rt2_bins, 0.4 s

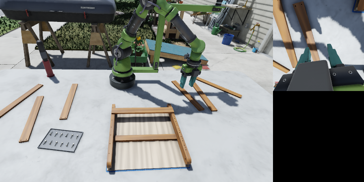R 164 363 91, 0 0 -100, 23 -97 0, 50. Camera 838 10 551, -80 8 -60, 7 100 5

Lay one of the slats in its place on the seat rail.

0 110 147 87 128 127 132 119
